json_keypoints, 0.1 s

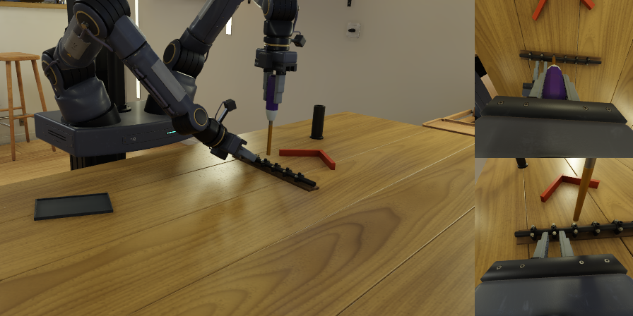R 470 98 28, 14 83 -53, 99 -16 0, 20. L 520 122 196, -1 -1 -100, 99 -16 -1, 31. Base. Camera 1265 -798 397, -65 70 -30, 72 69 5
{"right": {"points": [453.5, -2.5, 92.3, 450.3, 100.9, 28.3, 489.7, 94.4, 28.4]}, "left": {"points": [521.3, 122.5, 315.8, 545.5, 117.8, 195.6, 494.9, 126.1, 196.0]}, "base": [0.0, 0.0, 0.000]}

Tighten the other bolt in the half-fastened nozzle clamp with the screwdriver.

{"right": {"points": [454.7, 4.7, 88.2, 451.4, 108.2, 24.5, 490.8, 101.8, 24.5]}, "left": {"points": [518.5, 107.9, 316.4, 527.5, 105.3, 196.3, 507.8, 108.6, 196.5]}, "base": [0.1, 0.0, 0.000]}
